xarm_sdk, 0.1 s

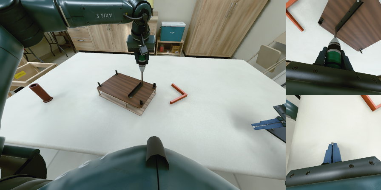R 342 -437 69, 10 57 -81, 93 23 27, 2. L 569 60 218, 35 0 -94, 0 100 0, 37. Base. Head 6 45. Camera 109 8 436, 70 7 -71, 10 -99 0
right.set_servo_cartesian([342.1, -437.2, 68.9, 161.4, -30.9, 113.4])
right.set_gripper_position(13)
left.set_servo_cartesian([568.7, 59.5, 218.3, -179.9, 20.5, -179.9])
left.set_gripper_position(290)
base.move(0.0, 0.0, 0.0)
head.move(6.0, 44.9)

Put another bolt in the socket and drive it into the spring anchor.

right.set_servo_cartesian([341.5, -386.4, 74.7, 158.2, -39.5, 112.2])
right.set_gripper_position(4)
left.set_servo_cartesian([569.8, 59.7, 208.3, -179.8, 20.0, -179.9])
left.set_gripper_position(3)
base.move(0.0, -0.1, 0.0)
head.move(6.2, 45.1)
